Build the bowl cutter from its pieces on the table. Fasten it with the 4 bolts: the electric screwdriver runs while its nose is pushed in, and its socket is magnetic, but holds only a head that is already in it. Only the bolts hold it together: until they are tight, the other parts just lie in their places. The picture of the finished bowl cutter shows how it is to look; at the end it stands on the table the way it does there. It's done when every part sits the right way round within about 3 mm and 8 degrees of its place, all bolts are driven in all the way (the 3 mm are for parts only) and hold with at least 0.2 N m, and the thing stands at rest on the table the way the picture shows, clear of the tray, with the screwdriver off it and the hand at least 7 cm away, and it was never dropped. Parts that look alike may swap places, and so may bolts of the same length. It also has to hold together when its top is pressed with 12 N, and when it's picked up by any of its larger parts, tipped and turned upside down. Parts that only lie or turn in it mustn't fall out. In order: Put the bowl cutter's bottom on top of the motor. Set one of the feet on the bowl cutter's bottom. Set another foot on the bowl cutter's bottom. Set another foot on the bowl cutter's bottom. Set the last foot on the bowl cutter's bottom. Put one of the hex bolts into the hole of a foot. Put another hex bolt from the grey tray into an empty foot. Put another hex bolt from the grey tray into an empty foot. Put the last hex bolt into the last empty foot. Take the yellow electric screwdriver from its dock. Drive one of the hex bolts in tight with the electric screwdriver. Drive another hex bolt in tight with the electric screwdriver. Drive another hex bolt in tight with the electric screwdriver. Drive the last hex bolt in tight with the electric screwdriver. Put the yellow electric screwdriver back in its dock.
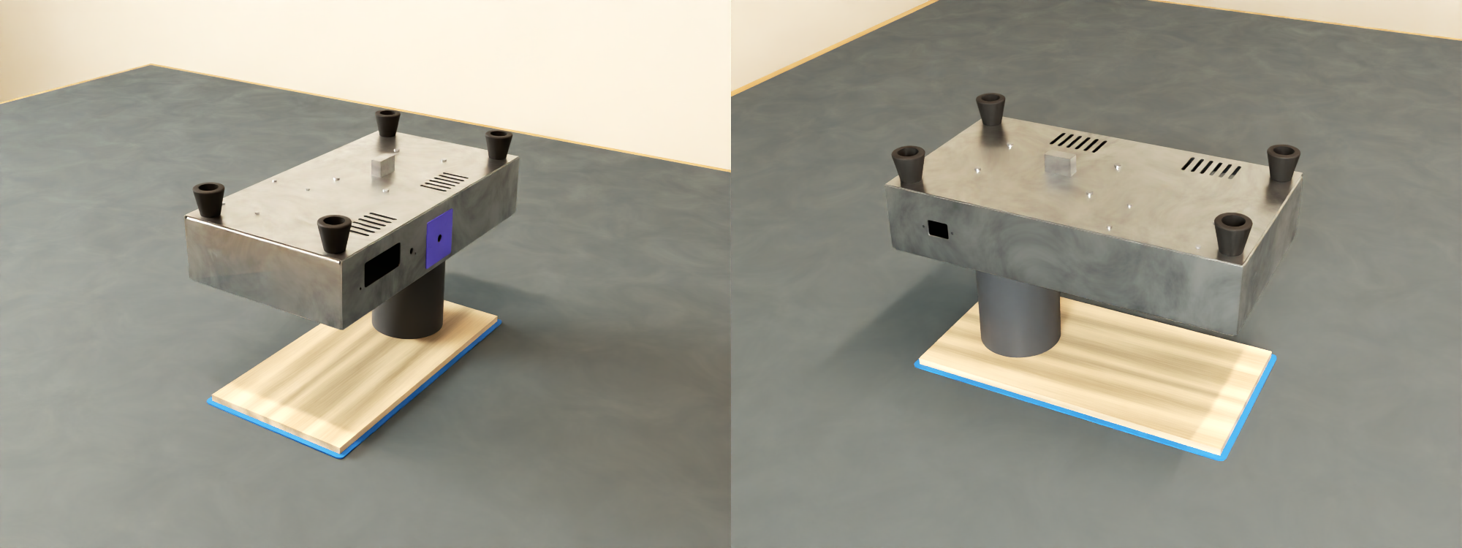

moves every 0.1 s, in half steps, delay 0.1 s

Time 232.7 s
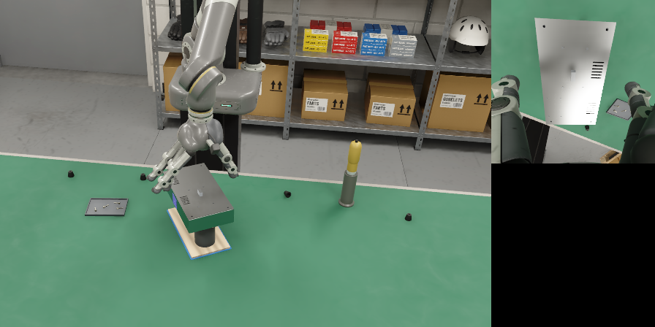C535 R479711535498600497408497460152t500407676i530625657m500590678r470623658e495595622

hold
Rr500501499
Rr500503497
hold
Rr500503497
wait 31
Rt500501500m500499500r500502498
R498500503500502500500t500509500m500490500
R492500509501506498500t500512500m500488500
R484500518501516498500t500510499m500488500
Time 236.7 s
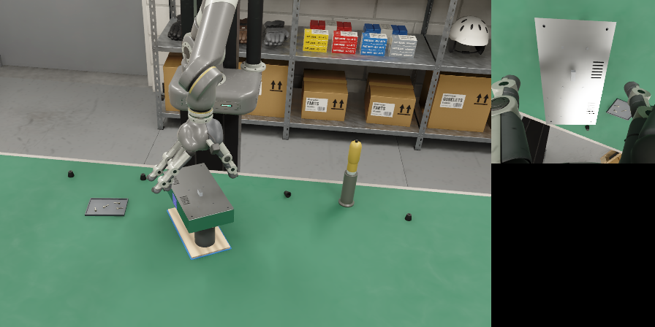C535 R479711536498600497408497460152t500410677i530625657m500587678r470622660e495595622

R474500526501526498500t500508499m500489500
R465500540501536498500t500507499m500489500
R455500552503546499500t500507500m500489500
R449498558504550498500t500507500m500489500
R449498558503552499500t500507500m500488500
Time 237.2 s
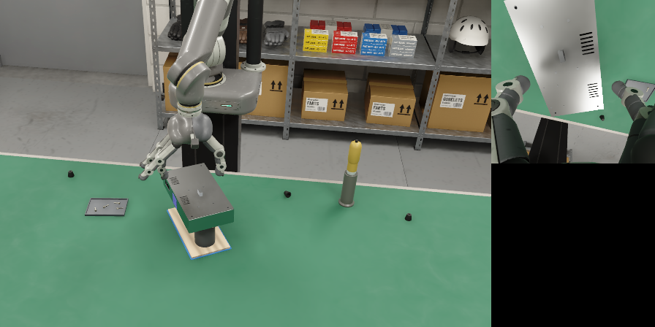C535 R471711545499600498401499488121t500424676i530625657m500568678r470621660e493592627

R449500558502552501500t500508500m500488500
R449502558503552499500t500508500m500488500
R449502558503552499500t500509500m500488500
R450502556503552499500t500509500m500488500
R452502557506550499500t500509500m500488500
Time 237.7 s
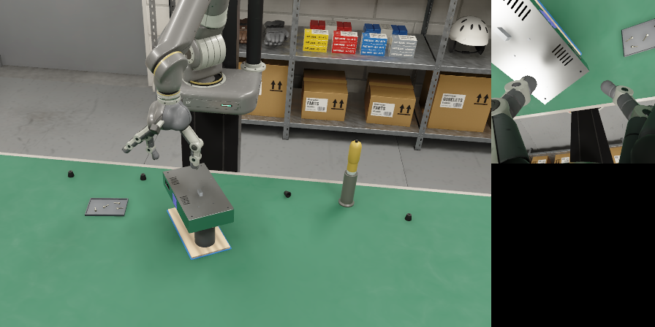C535 R458712560500600500408500538093t500434676i530625657m500551678r470621660e488588635

R449504558506550499500t500510500m500488500e493494515
R449506555504550498500t500510500m500488500
R450508556505550496500t500510500m500488500
R447512557507552493500t500511500m500487500
R449516555507552493500t500511500m500494500
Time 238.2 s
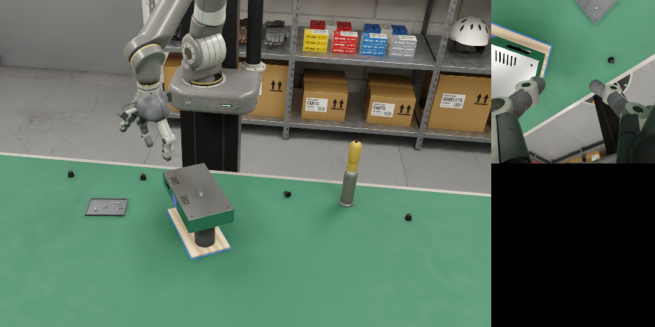C535 R444713575504600502437501578063t500448676i530625657m500533678r470621660e484585640

R451522552506550490500t500512500m500494500
R455530552506548487500t500512500m500496500
R456540548505548484500t500513500e489526431
R460550544505548482500t500513500e489542405
R467560533505542477500t500504499m500495499e476560385
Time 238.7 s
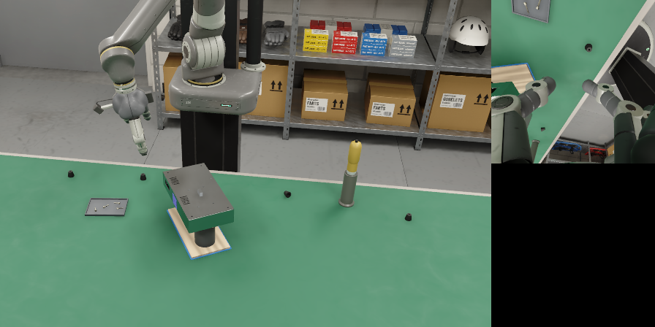C535 R431720590518598503482501598037t500464677i530625657m500524678r470621660e481589629

R475566524505534473500t500511497i500495505m500483494r500500499e458576379
R479566518507526471500t500517493i500493506m500473488r500496503e438582389
R483566515509514470500t500515495i500493506m500480491r500493506
R490564512508506477500t500499502i500503497m500514505r500507494
R498556511505502489500r500511490e447540468
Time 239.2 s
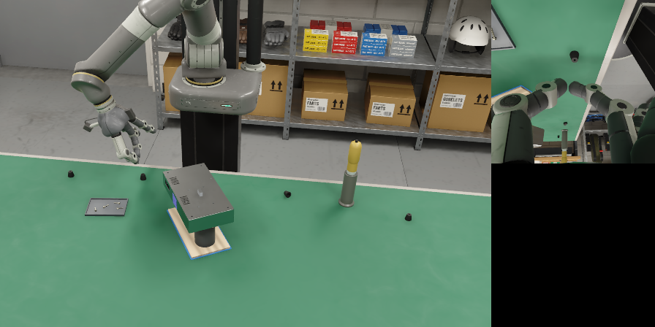C535 R424738596543590502510493599000t500481672i530619662m500501669r470615666e467609599

R505542508m500519507r500509492
R507526504499500502500
R504514500
hold
R502500501
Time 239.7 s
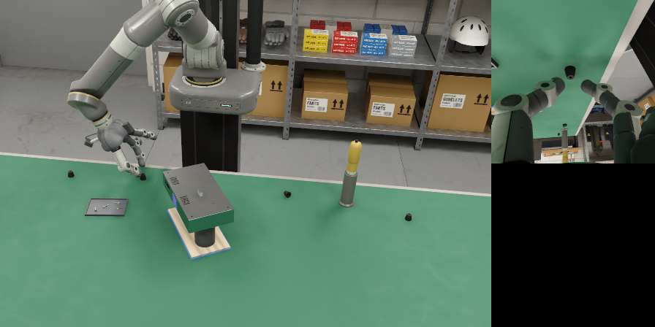C535 R425748598548588503511491599024t500475676i530624657m500522678r470624657e459616594

hold
hold
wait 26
R501502498
R504504498
R507508497
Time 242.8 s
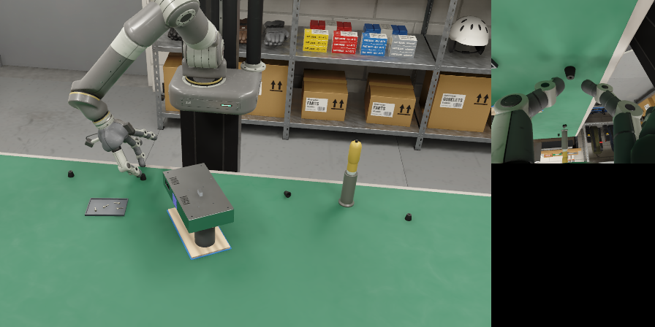C535 R425748598547588503511491599024t500475676i530624657m500522678r470624657e460616594

R508516498
R508520498
R506520499
R503514499
R500510500
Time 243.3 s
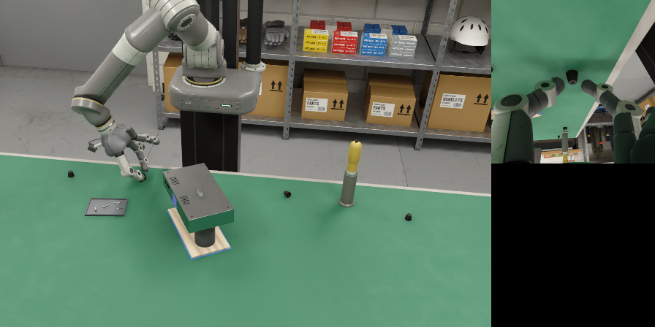C535 R427753597547588503511491599024t500475676i530624657m500522678r470624657e460619592

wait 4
Rt500499500
hold
Rt500501500m500498500
Rt500504499i500497503m500494498r500497503
Rt500507498i500493506m500489497r500493506
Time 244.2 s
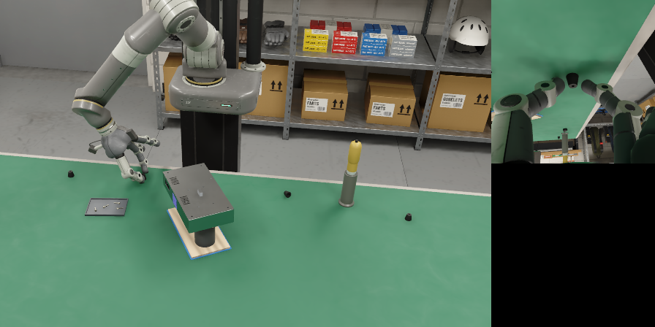C535 R427754597547588502511492599023t500476676i530624657m500522678r470624657e459619591

Rt500508498i500493506m500489497
Rt500507498i500492506r500492506
Rt500498502i500506495m500506503r500506495
Rt500499501i500506495m500501501r500506495
Rt500501500i500502499m500496499r500502499
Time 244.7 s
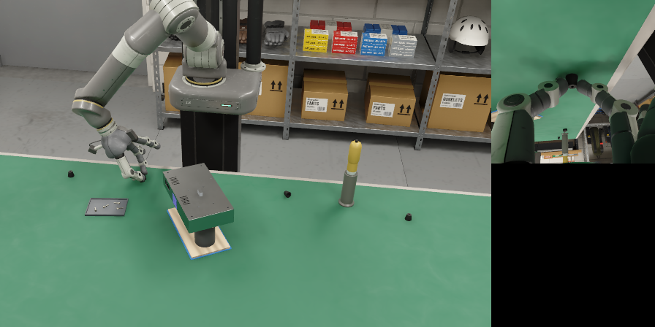C535 R427754597547588503511491599013t500480675i530620661m500516677r470620661e459620591

Rt500506498i500493505m500489496r500494505
Rr500492506
Rt500506498i500492506r500492506
Rt500506498i500492505r500492506
Ri500492505r500492505
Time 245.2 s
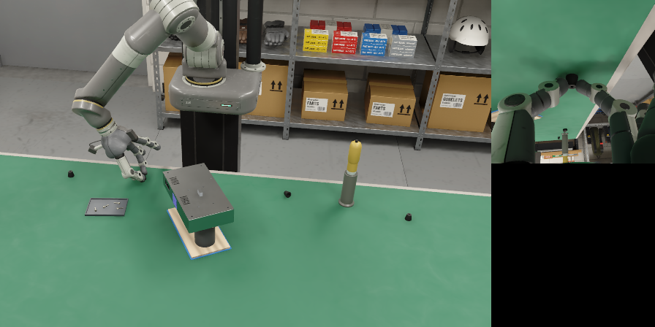C535 R427754597547588503511491599009t500481675i530614666m500514676r470614666e459620591

Ri500492505r500492505
Ri500492505r500494504
Ri500492505r500493504
Ri500491504
Ri500494503r500497501
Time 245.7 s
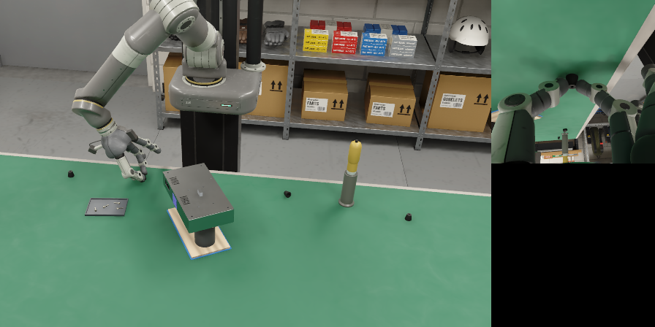C535 R427754597547588503511491599009t500481675i530601673m500514676r470603673e459620591

Ri500495502r500497501
Rr500497501
Ri500498501r500495502
R500496500500500504500m500493498r500495502
R503492499501500513500t500505498m500494498
R504492500504498524500t500504499
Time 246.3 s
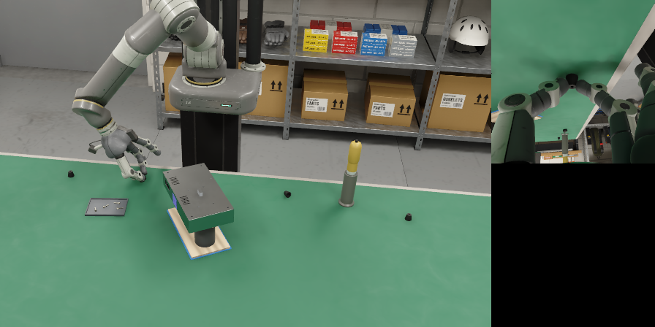C535 R427754597546589503511491599009t500481675i530595676m500514677r470596676e460619591

R507494500504496531500
R507494500505496541500e594466531
R507494500506496546500m500494498e595456548
R507496500507496549500e594462553
R508498498507496549500e595476548
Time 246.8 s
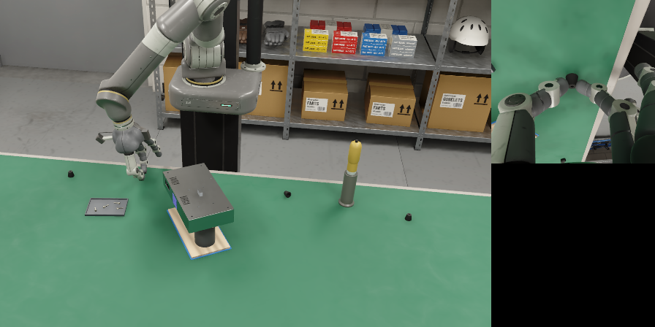C535 R428752597516598507511491599009t500481675i530595676m500514677r470594676e482611598

R510500499506496551500e600494540
R510502499506494551500e611514530
R508504498507494549500e624540522
R508506498505496548500e637568519
R506506499504496543500
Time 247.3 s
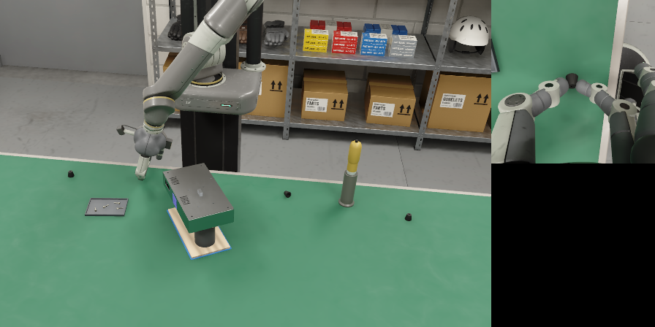C535 R429753597471595512511491599009t500481675i530595676m500514677r470594676e510611608

R506506499505496534500
R503506499502498523500
R500504500501500513500t500503499m500496499
R499502502501500506500t500501500m500499500
R500502500t500499500m500501500
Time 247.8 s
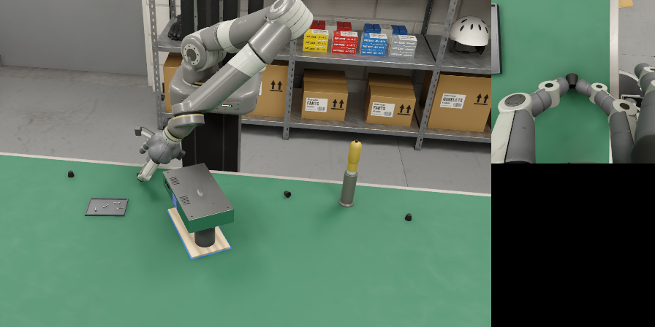C535 R430754597446583514511491599009t500481675i530595676m500514677r470594676e536631612

Rt500498500m500502500
Rt500497500
hold
Rt500499500i500509496m500503500r500509496
Rt500499500i500518490m500503500r500517491
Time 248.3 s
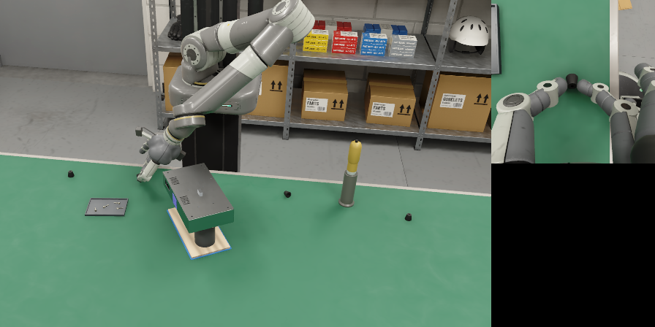C535 R430754597445582514511491599014t500479675i530595676m500516677r470594676e537632612

Rt500496500i500519489m500506500r500517491
Rt500495501i500516489m500506501r500516489
Ri500513490m500505501r500515489
Ri500510492r500512491
R500498500t500499500m500502500
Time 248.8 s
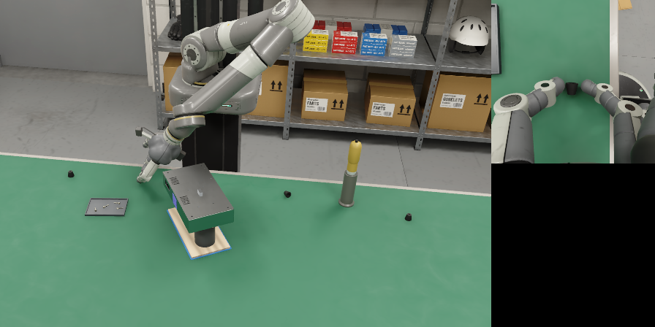C535 R430754597445583514511491599025t500475676i530617663m500523678r470617663e537632612

R500488500498500499500r500502498
R498480499500500493500i500502499r500502498
R496478502499502476500e439436492
R494478501495504459500e392408484
R492478502493504451500
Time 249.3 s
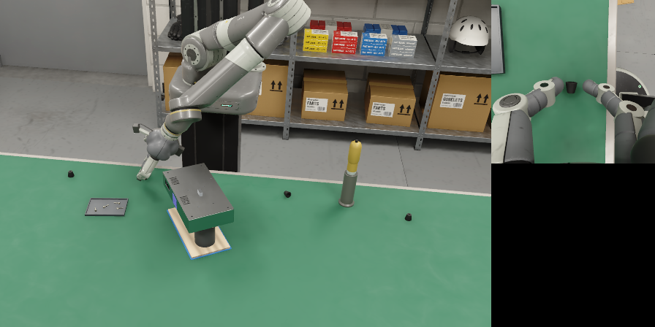C535 R430751597452587514511491599028t500474676i530625657m500525678r470622659e531624612

R493478500495504452500i500501499
R496480500496504455500r500503497
R496482500496504462500
R496488500497504472500
R498494499499502483500
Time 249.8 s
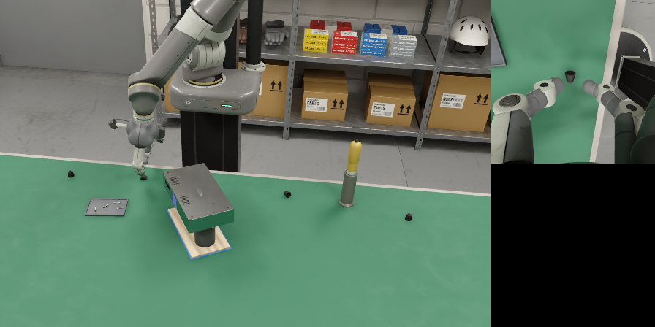C535 R429745597493599510511491599028t500474676i530623658m500525678r470622659e496603611

R500496500500500493500
Rr500504496
hold
hold
hold
hold
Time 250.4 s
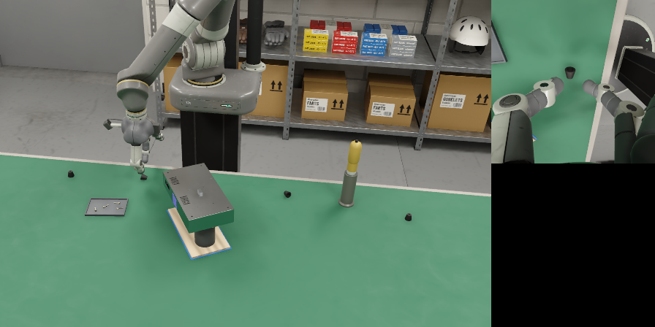C535 R429744597501600509511491599028t500474676i530623658m500525678r470622659e491601611

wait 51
Rt500498500m500501500
Rt500487504m500513504
Rt500464507m500535506
Rt500449504m500549503
Rt500446497m500548497
Rt500463494m500536494
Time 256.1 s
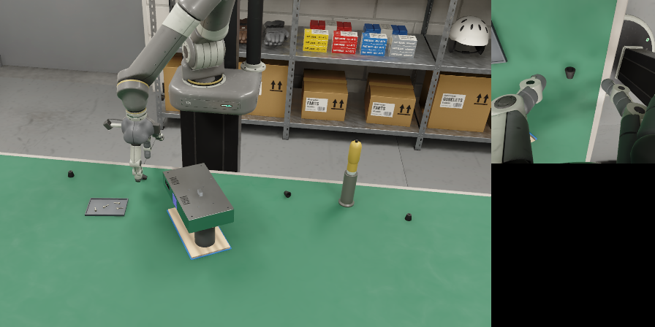C535 R429744597501600509511491599103t500437683i530623658m500563684r470622659e491601611

Rt500479494m500520495
Rt500489495
Rt500494497
Rt500497499
hold
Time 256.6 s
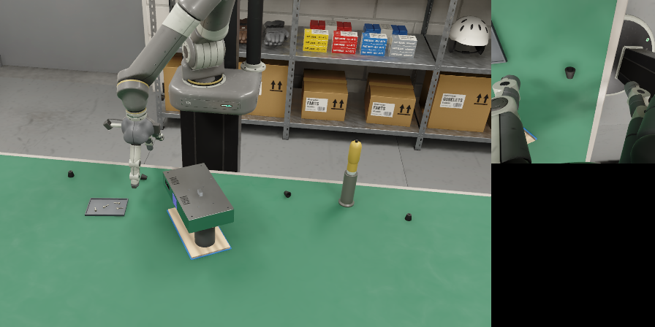C535 R429744597501600509511491599152t500408676i530623658m500590678r470622659e491601611

hold
Rt500501500
hold
hold
hold
hold
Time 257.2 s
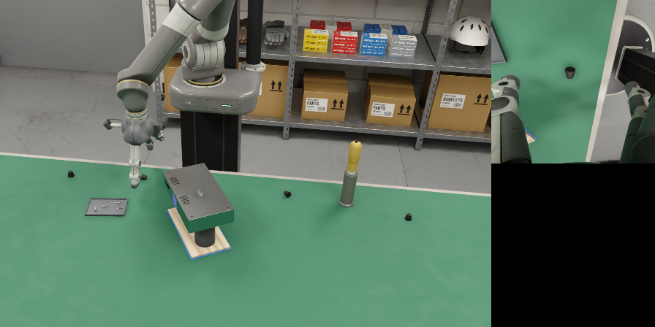C535 R429744597501600509511491599152t500408676i530623658m500590678r470622659e491601611

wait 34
R498498499t500507500m500493500r500502498
R496492495498494499500t500512500m500488500
R495480490498486499500t500511500m500489500
R490466482500476500500t500509499m500490499r500503497
R486454474498466499500t500507499m500489499
R481440467499456497500t500507500m500489500
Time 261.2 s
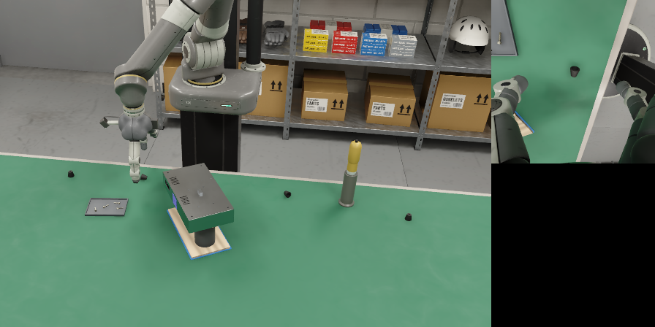C535 R428738594500600508496492600131t500421676i530623658m500575678r470621660e490599614

R478430460499450497500t500507500m500488500
R479428458498446499500t500507500m500487500
R477428457497446498500t500507500m500488500
R476428459498448496500t500508499m500488500
R476428459499448497500t500508499m500488499
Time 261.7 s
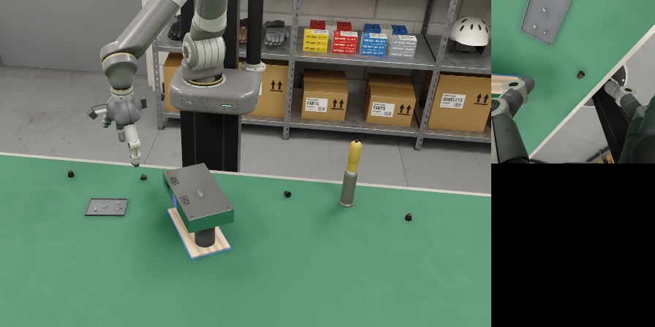C535 R422719583498600505449494586103t500431676i530623658m500557678r470620661e485591626

R477428457498446499500t500509500m500488495
R477428457497446498500t500509500m500488490
R476428459498448496500t500510500m500486483
R477428457499448497500t500510500m500488487
R480428457499448497500t500510500m500490492
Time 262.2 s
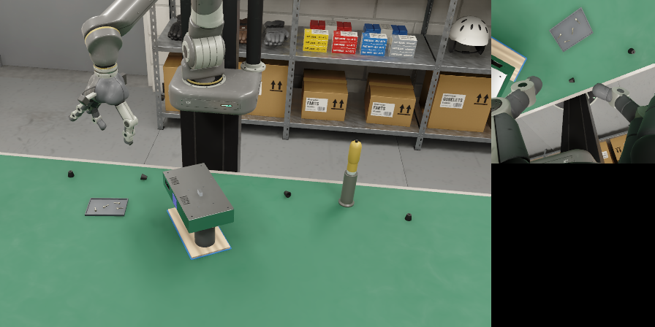C535 R415699572498600503413497550070t500443676i530623658m500536665r470620661e478587634

R481430459498450496500t500512493m500490498
R480436464497452498500t500512489m500489500
R483444468498458499500t500512485m500495500
R488454474499468497500t500512487m500495500
R490468479499476497500t500510492
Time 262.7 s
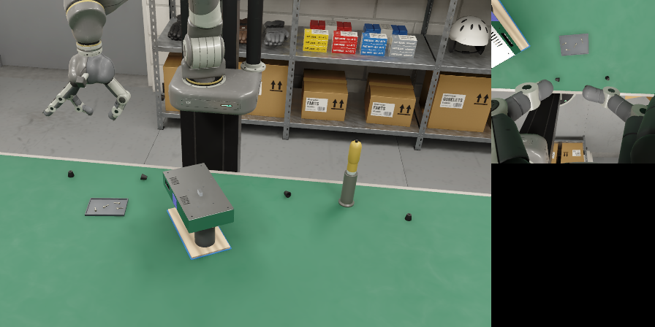C535 R410681563499600500400499507038t500461664i530623658m500523660r470620661e473587633

R491480487500484500500t500507496
R497488493500492500500t500506499
R499496497t500505501
Rt500507501
hold
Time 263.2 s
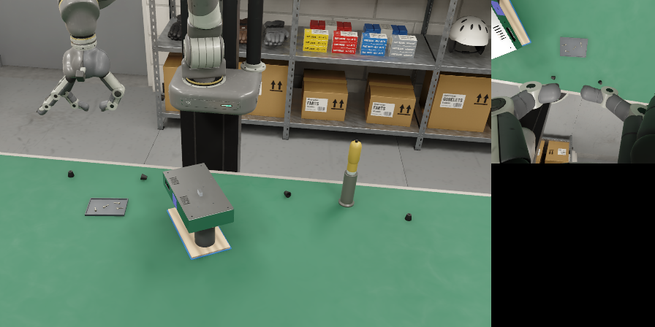C535 R409677560500600501400500496025t500472658i530623658m500520660r470620661e472588631

Rt500501499i500501499m500499499
Rt500501499i500499500m500496498r500502498
Rt500502498i500495505m500494497r500497502
Ri500492507m500495498r500494505
Rt500502501i500505496m500503502r500505496
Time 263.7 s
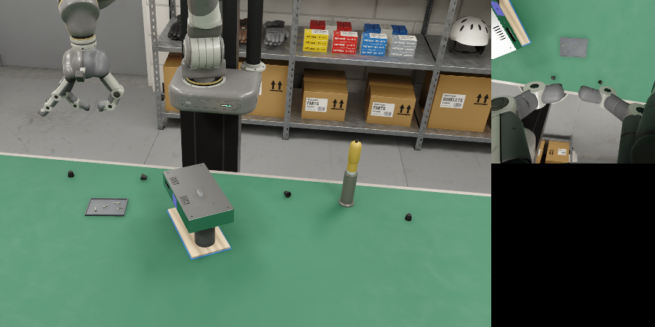C535 R409677560500600500400500497017t500476657i530619662m500516658r470616664e472588631

Rt500501501m500505502r500507494
Rr500506495
Ri500504496r500505496
hold
Rr500505496
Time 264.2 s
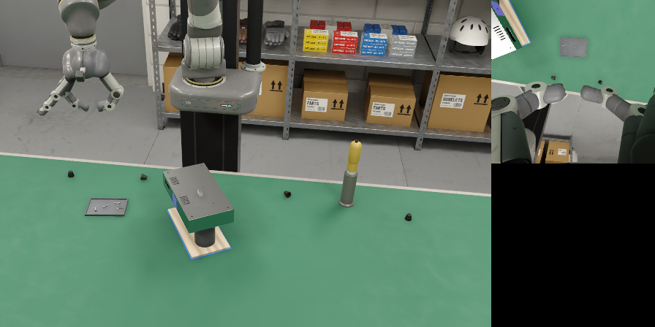C535 R409677560500600500400500497020t500477658i530622659m500520660r470621661e472588631

Ri500504496r500503497
Ri500503497e491496511
Rr500502498e483494515
Re483494515
Rr500504496e484496514
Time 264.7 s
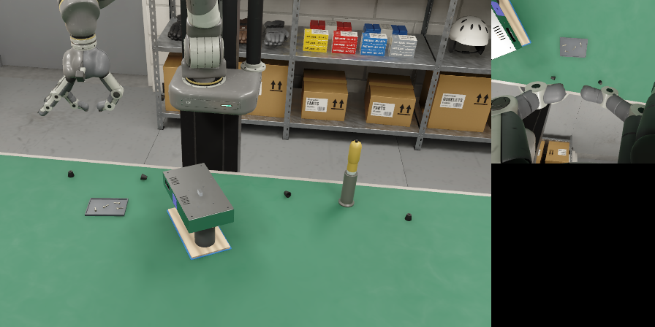C535 R409677560499600500400499497020t500477658i530621661m500521660r470622660e470587633

Ri500503497
Re489496510
hold
Ri500503497r500504496
hold
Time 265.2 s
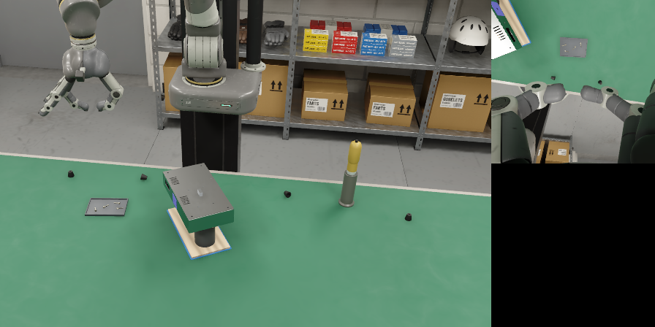C535 R409677560500600500400500497020t500477658i530619662m500521660r470622660e467586635

Ri500503497
Ri500507494
Ri500507494
hold
hold
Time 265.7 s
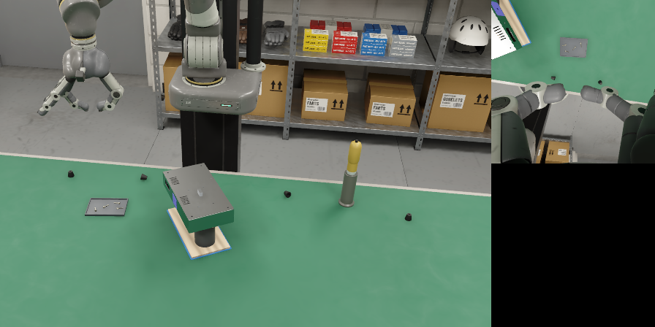C535 R409677560500600500400500497020t500477658i530623659m500521660r470622660e467586635

hold
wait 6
R502506504500504500500
R503512507503510499500
R506522513506520499500
R507536519507530497500
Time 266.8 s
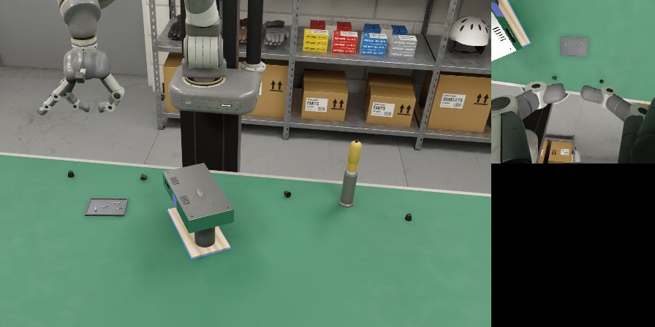C535 R409678561500600501400500500020t500477658i530625657m500521660r470622660e467586635

R510550525509540496500
R513558532512546496500
R515562533512548496500
R515562533512550496500
R516560534512550496500
